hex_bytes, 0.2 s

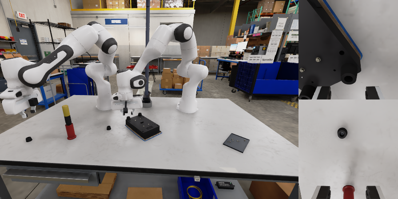R -647 323 670, 0 100 0, -6 0 100, 43. L -139 395 827, 5 100 4, -100 5 -7, 42. Camera 487, 0 34 94, 100 -1 0

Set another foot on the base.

8A37C98FB80880F7E0759800801800800800800792
